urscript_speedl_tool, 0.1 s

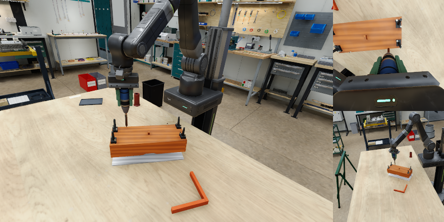R -150 313 631, 0 100 0, -98 0 -18, 37. Base. Camera 552, 3 48 88, 100 -7 0

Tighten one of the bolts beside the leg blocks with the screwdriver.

speedl(in_tool([0.003, 0.001, 0.006, 0.00, 0.00, 0.00]), a=5)
rq_move(194)
set_base([0.000, 0.000, 0.00])
